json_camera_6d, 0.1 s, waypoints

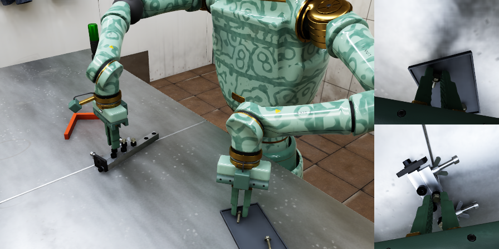R -201 49 1010, 0 86 52, -60 -41 69, 14. L 120 193 836, -3 93 36, 97 12 -22, 13. Base. Camera 613, 0 -86 -51
{"right": {"position": [-0.201, 0.049, 1.010], "rotation": [-0.801, 0.310, -0.513, -0.599, -0.414, 0.686], "gripper": 0.014}, "left": {"position": [0.120, 0.193, 0.836], "rotation": [0.244, -0.337, 0.909, 0.969, 0.118, -0.216], "gripper": 0.013}, "base": [0.000, 0.000, 0.000]}

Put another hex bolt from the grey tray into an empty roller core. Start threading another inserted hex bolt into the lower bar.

{"right": {"position": [-0.201, 0.048, 1.010], "rotation": [-0.803, 0.313, -0.507, -0.596, -0.411, 0.690], "gripper": 0.014}, "left": {"position": [0.120, 0.193, 0.836], "rotation": [0.241, -0.349, 0.906, 0.970, 0.121, -0.212], "gripper": 0.008}, "base": [0.000, 0.000, 0.000]}
